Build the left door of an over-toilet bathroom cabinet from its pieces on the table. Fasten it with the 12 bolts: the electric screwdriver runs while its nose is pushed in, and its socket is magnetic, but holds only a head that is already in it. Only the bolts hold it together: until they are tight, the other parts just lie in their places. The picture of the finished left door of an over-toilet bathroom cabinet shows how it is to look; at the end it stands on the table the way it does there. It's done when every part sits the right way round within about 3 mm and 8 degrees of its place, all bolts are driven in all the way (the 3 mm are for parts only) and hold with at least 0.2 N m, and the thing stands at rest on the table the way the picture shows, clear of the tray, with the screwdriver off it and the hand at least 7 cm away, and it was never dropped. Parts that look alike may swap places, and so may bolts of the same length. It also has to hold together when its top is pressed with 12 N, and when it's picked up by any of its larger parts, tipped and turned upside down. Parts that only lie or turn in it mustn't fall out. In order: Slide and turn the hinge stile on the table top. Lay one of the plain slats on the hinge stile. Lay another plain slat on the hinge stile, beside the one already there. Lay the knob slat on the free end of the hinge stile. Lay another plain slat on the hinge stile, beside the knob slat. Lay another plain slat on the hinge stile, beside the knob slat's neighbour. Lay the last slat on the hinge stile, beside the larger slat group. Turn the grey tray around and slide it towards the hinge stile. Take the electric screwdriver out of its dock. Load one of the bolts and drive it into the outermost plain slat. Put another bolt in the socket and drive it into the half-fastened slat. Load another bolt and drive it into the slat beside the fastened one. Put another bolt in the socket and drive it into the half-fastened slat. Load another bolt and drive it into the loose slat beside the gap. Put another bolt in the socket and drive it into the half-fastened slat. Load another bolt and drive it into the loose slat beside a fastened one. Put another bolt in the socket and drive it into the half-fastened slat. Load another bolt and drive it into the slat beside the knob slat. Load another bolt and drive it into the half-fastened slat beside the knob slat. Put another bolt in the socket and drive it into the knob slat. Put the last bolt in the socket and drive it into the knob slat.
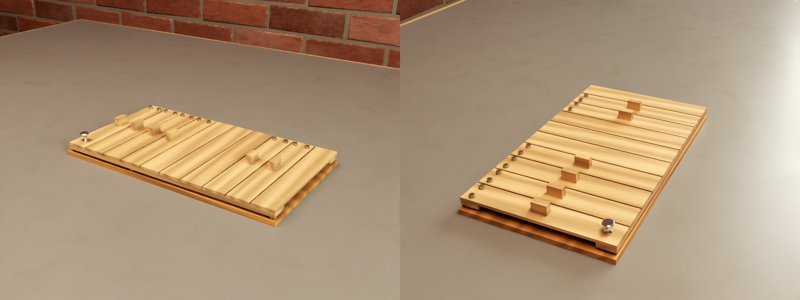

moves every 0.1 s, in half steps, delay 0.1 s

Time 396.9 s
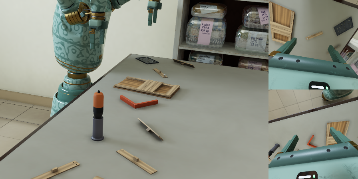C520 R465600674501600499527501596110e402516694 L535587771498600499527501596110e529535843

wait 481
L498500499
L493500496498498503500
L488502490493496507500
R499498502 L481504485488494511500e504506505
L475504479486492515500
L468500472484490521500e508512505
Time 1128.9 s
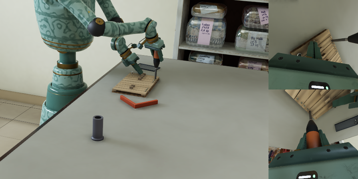C520 R546628730534589531430502571037e464578679 L525655744565576503545464418002e482596814

hold
hold
R500512500
hold
hold
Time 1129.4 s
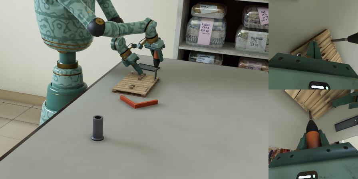C520 R546628730534589531430502571037e464578679 L525655744565576503545464418002e482596814

hold
hold
hold
hold
hold
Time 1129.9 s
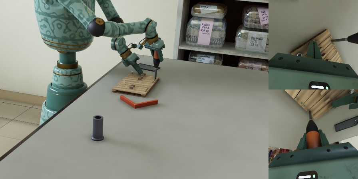C520 R546628730534589531430502571037e464578679 L525655744565576503545464418002e482596814

hold
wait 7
R500508500
R500500500
R499494502
R499494502
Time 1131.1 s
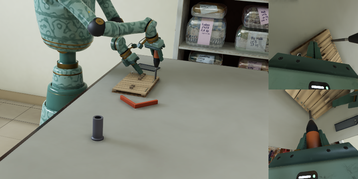C520 R546627730534589531430502571037e464578679 L525655744565576503545464418002e482596814

R499490502
R499482502
R497482501
R499492497
hold
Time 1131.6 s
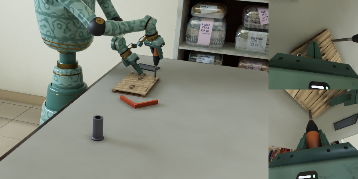C520 R545625731534589531430502571037e464577678 L525655744565576503545464418002e482596814

hold
hold
hold
hold
hold
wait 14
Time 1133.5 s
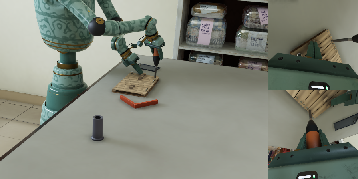C520 R545625731534589531430502571037e464577678 L525655744565576503545464418002e482596814

hold
hold
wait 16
L502508501
R500490500 L500498500
R500480500 L499484502
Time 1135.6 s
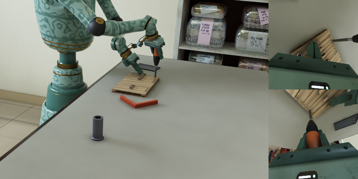C520 R545624731534589531430502571037e464577678 L525654744565576503545464418002e482596814

R498472503501498503500 L499464502502504497500
R495468508502496508500 L496454502507508493500
R493472514504494512500 L497468501512514489500
R492478519505494515500 L496490499516520487500
R491476521505492518500 L496498499518522483500
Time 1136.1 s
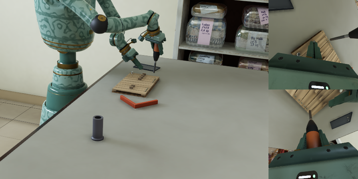C520 R545618733527590534428495569037e467574678 L525647744570572502536467413002e482596816

R487472523506492520500 L494498498518522483500
R485472523505490522500 L494498498518522483500e512492500
R485474523505490522500 L494500498518524483500
R485474523507490522500 L494500498518524483500
R486476522507492522500 L491500499518522483500
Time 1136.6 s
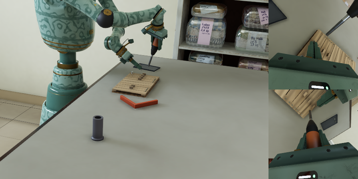C520 R541612739506591540425478562037e473568684 L523647744580560497512479403002e485595816

R488478518504492519500 L491500499518522483500
R489484517503492517500 L494500498518522483500
R487500513504494512500 L496500499516520487500
R485514509502498508500 L496502499514516490500
R486520503 L494500498511512490500
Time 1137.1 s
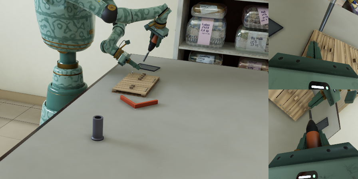C520 R538610743490589544426463556037e478563691 L522647743586549489490495401002e486593817

R488520500 L494500498507510493500
R493512500
hold
L500498500500500500500
hold
hold
